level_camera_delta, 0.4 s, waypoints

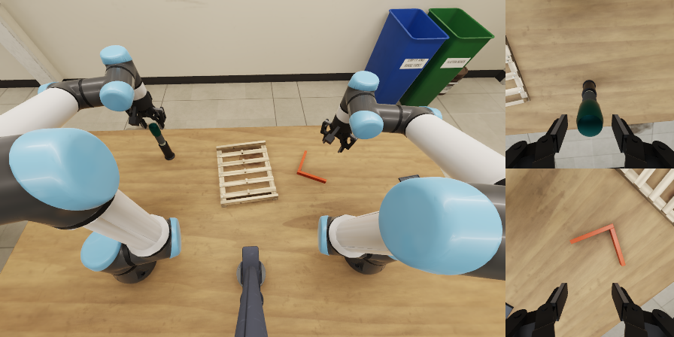R 320 670 539, 0 100 0, -73 0 69, 63. L -401 634 609, -1 100 0, -100 -1 6, 63. Camera 850, 0 85 53, 100 0 0

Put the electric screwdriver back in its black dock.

R500500500 L500457500500500500500
